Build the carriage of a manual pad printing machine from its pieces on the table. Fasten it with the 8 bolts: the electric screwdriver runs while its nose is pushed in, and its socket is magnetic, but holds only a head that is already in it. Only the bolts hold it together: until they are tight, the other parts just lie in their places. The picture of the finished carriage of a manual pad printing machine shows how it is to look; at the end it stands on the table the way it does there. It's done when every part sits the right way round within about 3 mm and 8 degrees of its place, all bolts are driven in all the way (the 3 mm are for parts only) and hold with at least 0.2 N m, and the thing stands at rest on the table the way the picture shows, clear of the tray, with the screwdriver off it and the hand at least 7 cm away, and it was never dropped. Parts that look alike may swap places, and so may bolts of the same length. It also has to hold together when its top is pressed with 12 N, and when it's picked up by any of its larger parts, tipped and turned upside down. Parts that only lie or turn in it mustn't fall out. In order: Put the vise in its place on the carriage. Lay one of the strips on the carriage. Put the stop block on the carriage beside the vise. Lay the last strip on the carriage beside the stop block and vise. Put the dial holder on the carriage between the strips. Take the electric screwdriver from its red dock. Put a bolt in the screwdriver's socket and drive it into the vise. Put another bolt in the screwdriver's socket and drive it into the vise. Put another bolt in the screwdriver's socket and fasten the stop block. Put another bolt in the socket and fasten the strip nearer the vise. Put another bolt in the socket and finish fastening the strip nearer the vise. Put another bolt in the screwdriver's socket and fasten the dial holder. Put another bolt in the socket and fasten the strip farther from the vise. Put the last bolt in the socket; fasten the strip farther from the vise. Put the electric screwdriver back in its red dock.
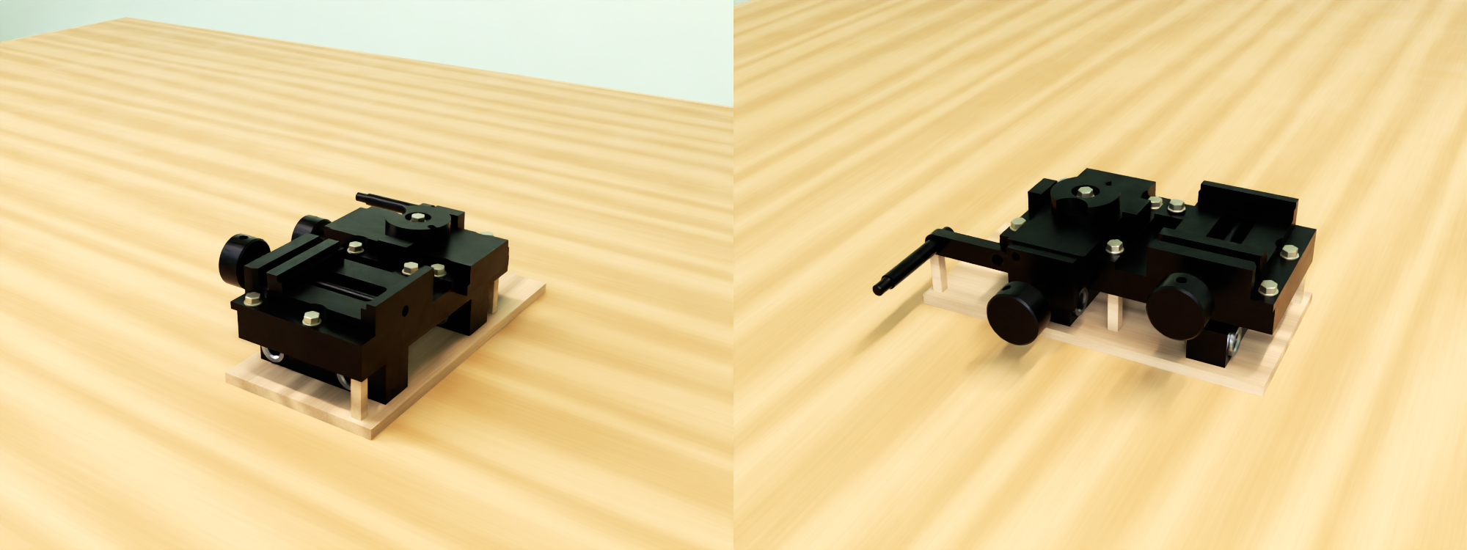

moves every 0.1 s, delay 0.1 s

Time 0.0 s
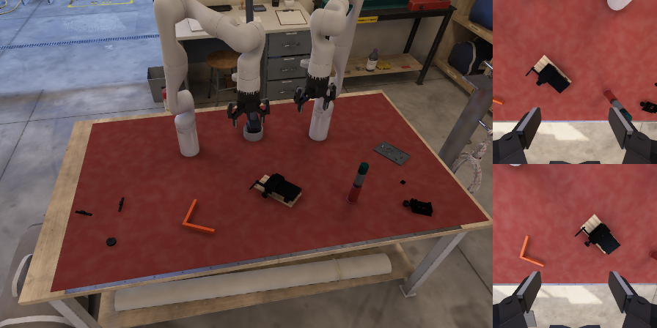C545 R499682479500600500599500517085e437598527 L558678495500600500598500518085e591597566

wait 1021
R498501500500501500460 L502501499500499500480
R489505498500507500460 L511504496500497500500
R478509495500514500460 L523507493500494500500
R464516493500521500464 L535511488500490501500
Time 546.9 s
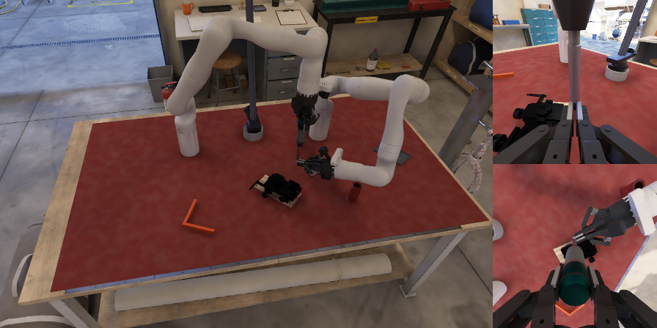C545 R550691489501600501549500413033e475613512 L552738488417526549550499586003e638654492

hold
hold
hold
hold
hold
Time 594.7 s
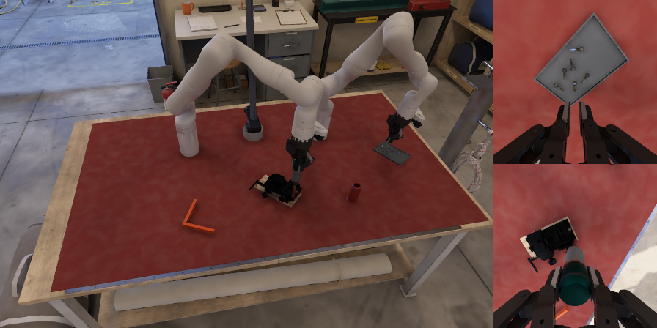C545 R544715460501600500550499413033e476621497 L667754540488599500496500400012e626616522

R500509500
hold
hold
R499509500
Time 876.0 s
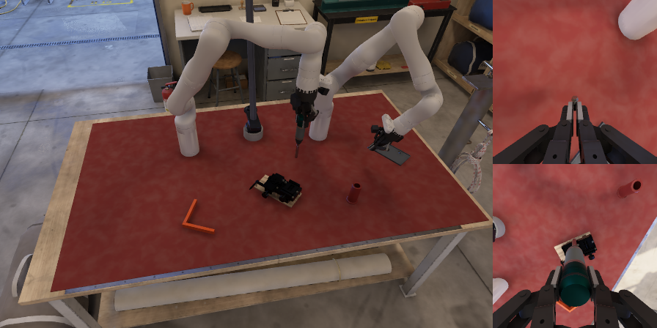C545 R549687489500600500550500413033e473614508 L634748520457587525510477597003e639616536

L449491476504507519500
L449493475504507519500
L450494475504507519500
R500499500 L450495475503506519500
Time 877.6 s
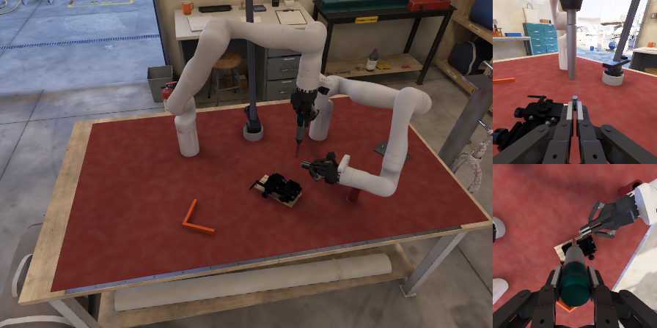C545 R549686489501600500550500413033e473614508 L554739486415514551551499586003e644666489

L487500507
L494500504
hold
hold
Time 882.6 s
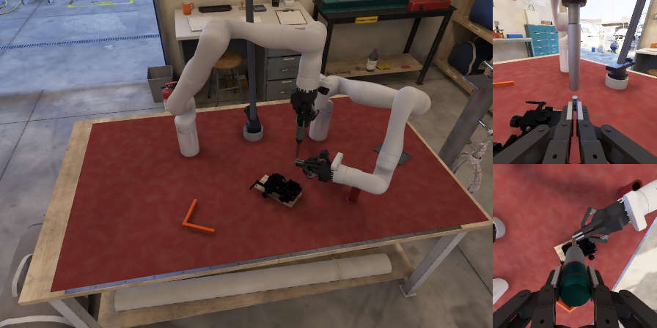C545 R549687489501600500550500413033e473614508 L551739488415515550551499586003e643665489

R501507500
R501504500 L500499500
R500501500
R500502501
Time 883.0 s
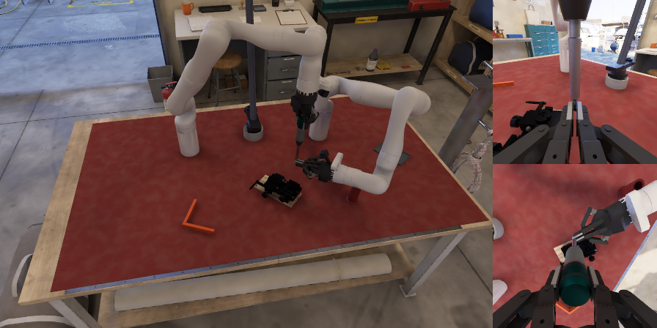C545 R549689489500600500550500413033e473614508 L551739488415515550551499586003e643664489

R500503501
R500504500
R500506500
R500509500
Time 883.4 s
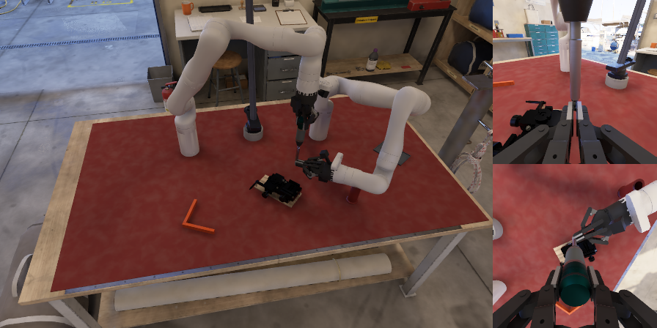C545 R549690489501600500550500413033e473614508 L551739488415515550551499586003e643665489

hold
hold
R499503500
hold
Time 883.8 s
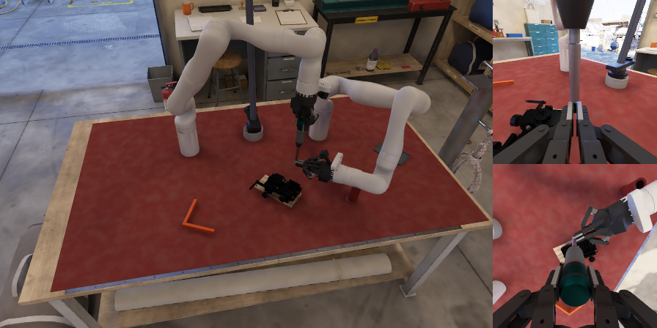C545 R549691490500600500550500413033e473614508 L551739488415515550551499586003e643664489

hold
hold
hold
hold
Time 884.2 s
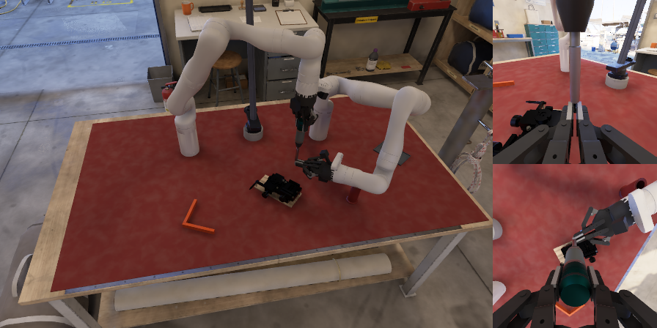C545 R549691490501600500550500413033e473614508 L551739488415515550551499586003e643664489

hold
hold
hold
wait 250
R499503501499500499500
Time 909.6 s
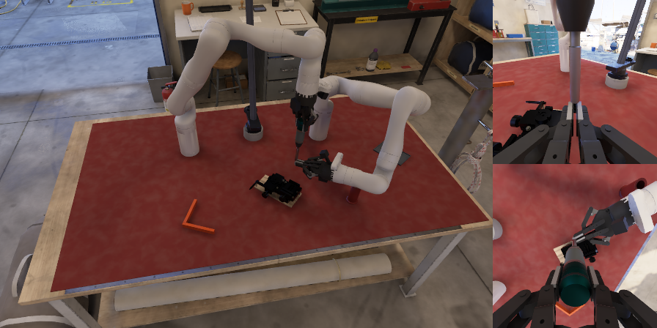C545 R549691490501600500550500413033e473614508 L551739488415515550551499586003e643664489

R497502501499500498500
R496501502498500497500
R496502502498500497500
R496501502498500497500
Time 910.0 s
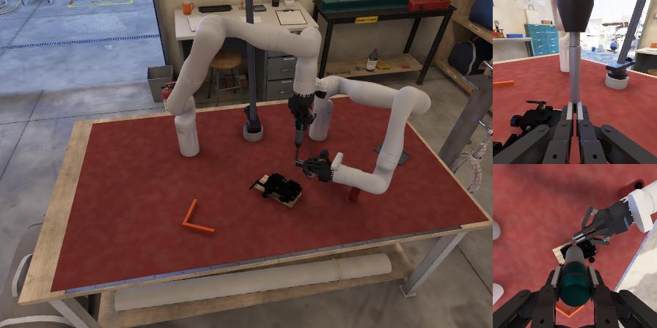C545 R547691491504600498550496413033e468611510 L551739488415515550550499586003e643664490

R496502501499500498500
R496502501499500498500
R497502501499500498500
R498501501499500498500
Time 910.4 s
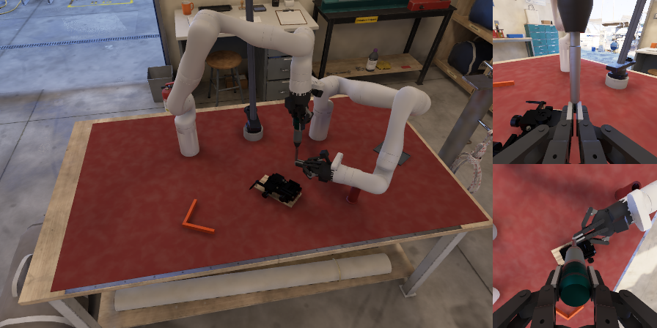C545 R546692491508600496550493414033e464608512 L551739488415515550550499586003e643664489

R499502501
R500502501499500499500
hold
hold
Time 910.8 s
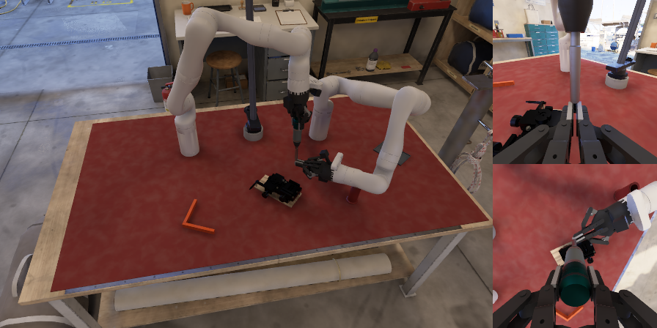C545 R546692492509600495550492414033e463608513 L551739488415515550551499586003e643664490

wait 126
L500499500500500501506
R500501499
R500500500
R500499500
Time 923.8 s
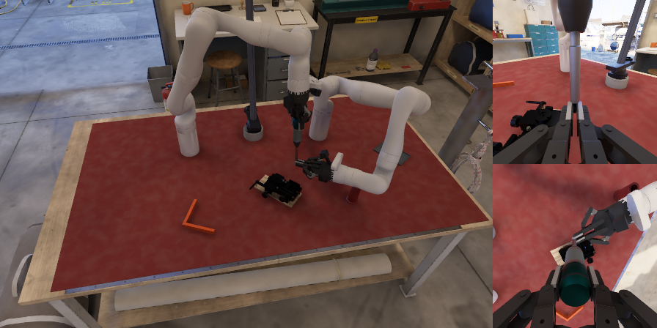C545 R546692492509600495550492414033e462608513 L551738488415514550551500586012e643665490

L500501500
L502501499
L505500497
L512499492
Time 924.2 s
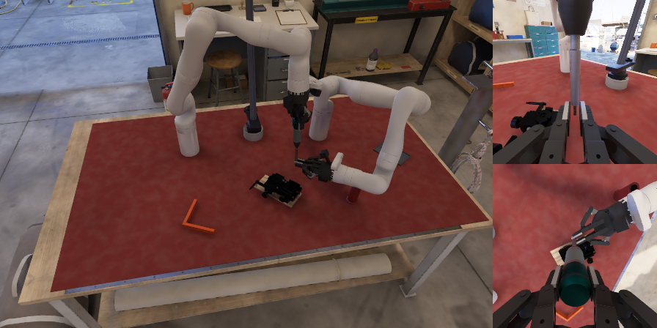C545 R546692492509599495550491414033e462608513 L551738488415514550551500586012e643665490

L519500488e502502500
R494501497501500501500 L529502491505498494500
R486505492501500502500 L537503497513496486500
R476508485502501503500 L541503505520494479500
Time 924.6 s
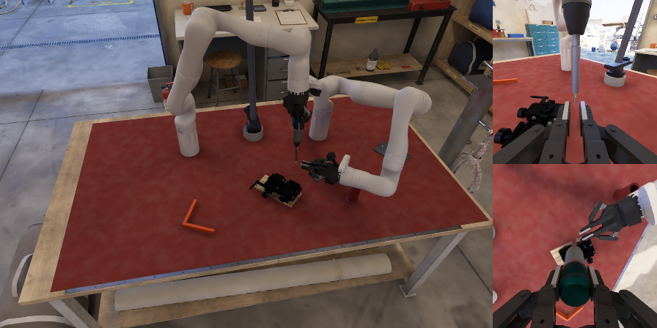C545 R544692491508600496550492414033e461607512 L561739485415517549549492587012e645662492

R468509481502500503500 L537503513523492475500
R466513480502500504500 L533504518524490474500
R471517484502500504500 L531505519524489474500
R482518490 L530506521524487474500
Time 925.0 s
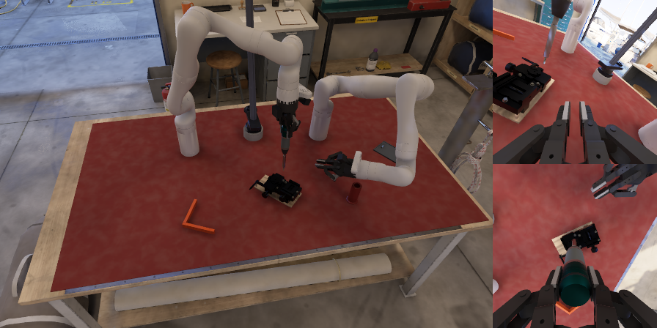C545 R531698484503600499550497413033e455606510 L576741490417531546527450582012e642649498

R491518495 L529505521523486474500e482468512
R497514499 L530505520523485474500
R498509500 L530505518522483475500
R500504500500500500500 L530504518521482475500
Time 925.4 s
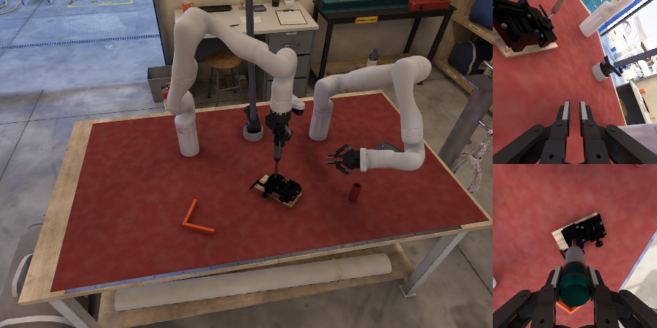C545 R528705482502600499550498413033e455607509 L589743498422547542486422561012e635637503

R500503500 L529504519521481476500
R500502500 L528503519520479477500
R500501500 L529504520520478477500
R500500500 L529504519519477478500
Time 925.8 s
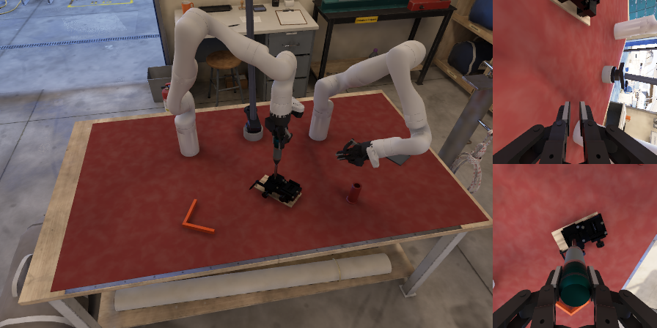C545 R527707482501600499550499413033e455607509 L602745506429561535444421525012e629628509

L529505519518476478500
L530505519517475478500e483485509
L529504520516474479500
L529504520515472480500
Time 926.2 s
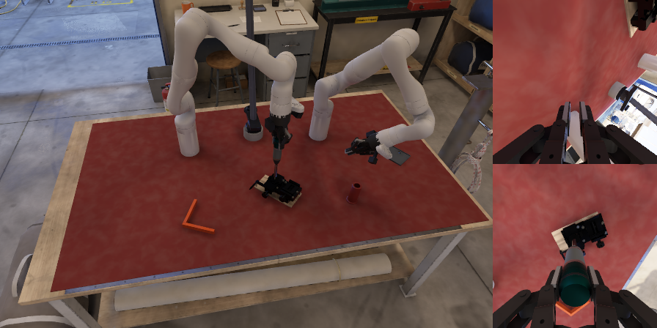C545 R527707482501600499550499413033e455607509 L614747514439573529421442480012e624622513

L529503520514471481500
L529503520513471482500
L529503521512470483500
L530503520512469483500e492494504
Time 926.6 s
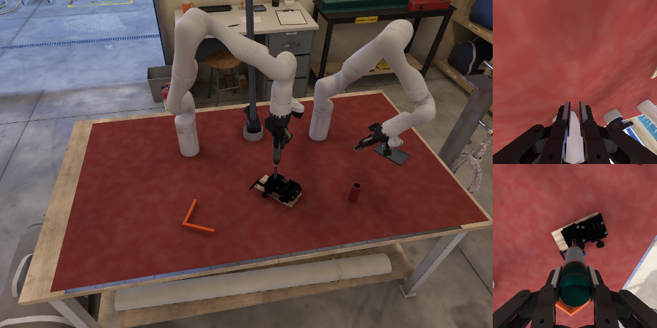C545 R527707482502600499550499413033e455607509 L627749522449584520428471437012e621618517

L530503520511468484500
L529504519509467485500
L529505519508467486500
L529505519507466487500
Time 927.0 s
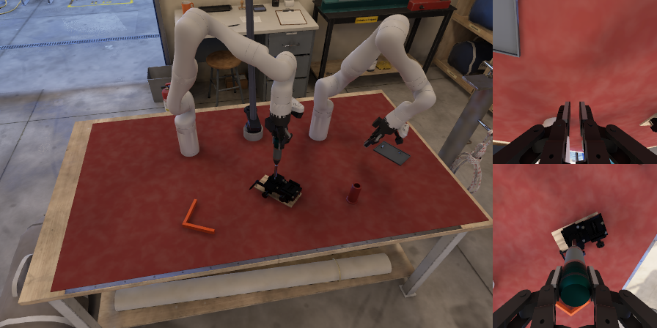C545 R527707482502600499550499413033e455607509 L640750531461592511463495407012e620616519

L531504518506466487500e502500501
L531504519504465488500
L529503519503465489500
L525502518502469491500
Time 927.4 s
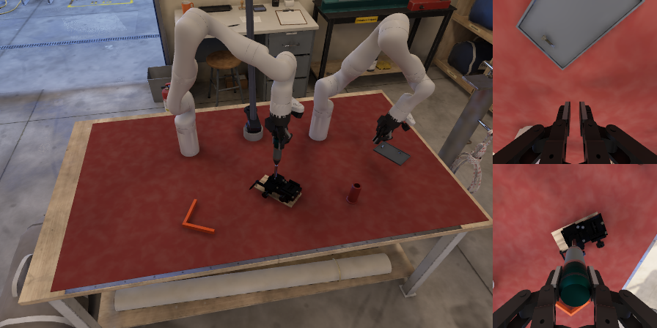C545 R527707482502600499550499413033e455607509 L653752539475597501514505401012e623616520

L520502514501476493500
L516502511500480495500e507503500
L516502510500482496500
L516502509499482496500
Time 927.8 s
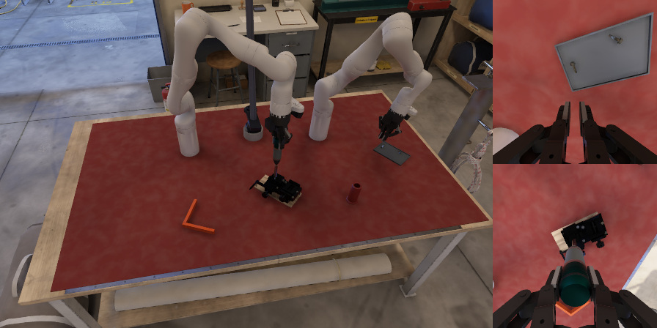C545 R527707482502600499550499413033e455607509 L661753544485599495548503413012e626618521

L516502510499481496500
L511501508499485497500
hold
L501500500500499499500
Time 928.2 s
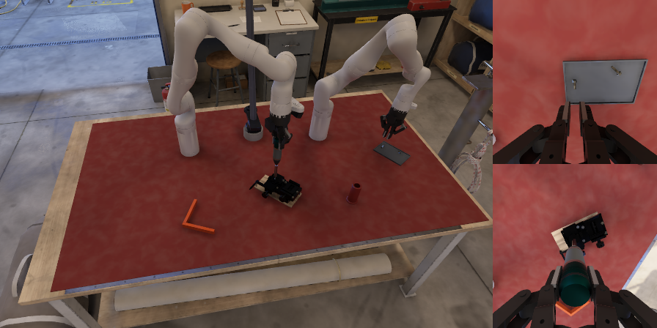C545 R527707482502600499550499413033e455607509 L667754548490599491567500426012e629618522

hold
L500500500
hold
hold
hold
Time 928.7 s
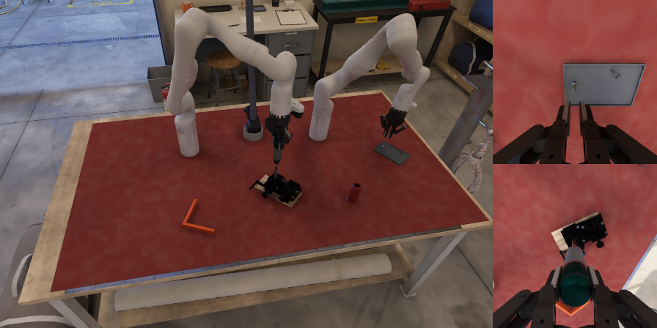C545 R527707482502600499550499413033e455607509 L667754548491599491567499426012e629618522

hold
hold
hold
hold
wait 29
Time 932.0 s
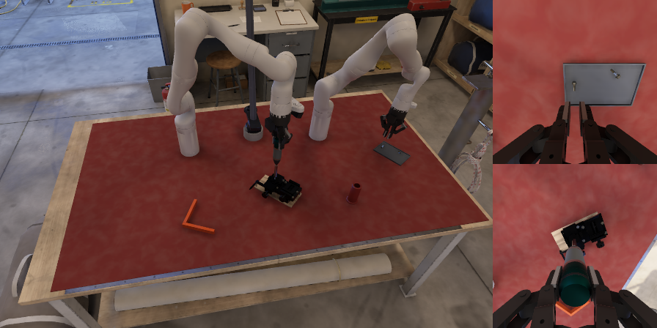C545 R527707482502600499550499413033e455607509 L667754548491599491567499426012e629618522

hold
hold
hold
hold
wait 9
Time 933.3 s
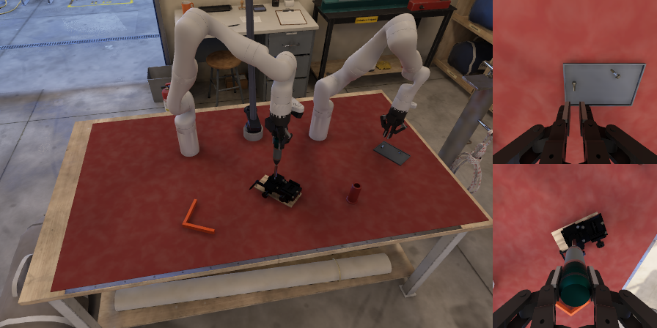C545 R527707482502600499550499413033e455607509 L667754548491599491567499426012e629618522

hold
hold
hold
hold
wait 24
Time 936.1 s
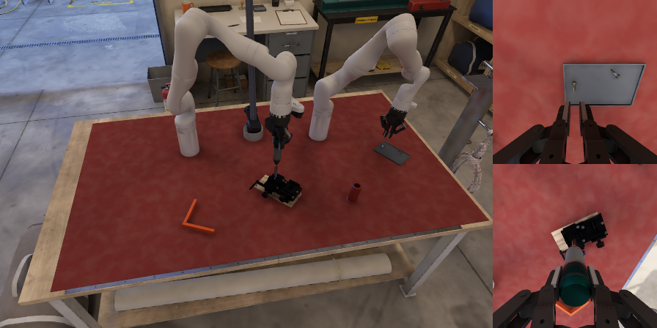C545 R527707482502600499550499413033e455607509 L667754548491599491567499426012e629618522

hold
hold
hold
hold
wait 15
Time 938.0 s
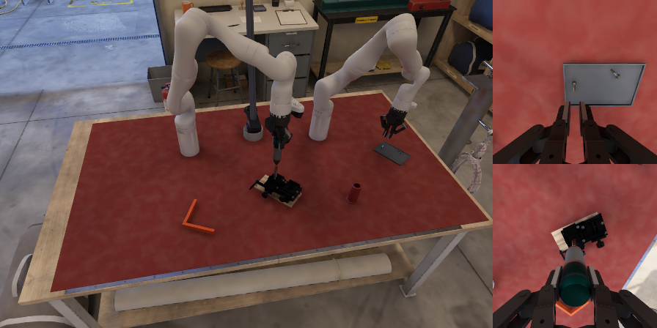C545 R527707482502600499550499413033e455607509 L667754548491599491567499426012e629618522

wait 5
R500500500
R500502500
R500502500
R500502500
